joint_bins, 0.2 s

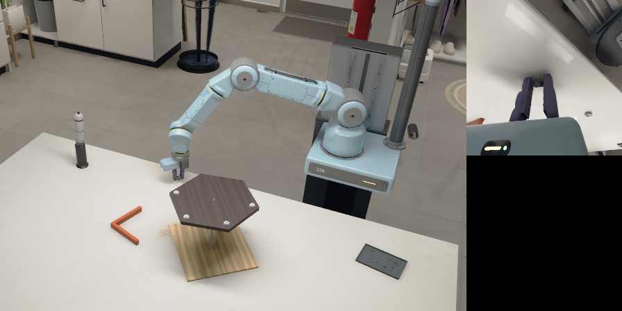R joints 70 69 5 76 -18 41 -123, 302 -562 14, 1 0 -100, -77 64 0, 18. Torso joints 585. Base. Camera 1855 178 1266, -79 -27 -56, -36 93 6

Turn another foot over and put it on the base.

127 128 127 126 127 131 128 117 128 128 128 128
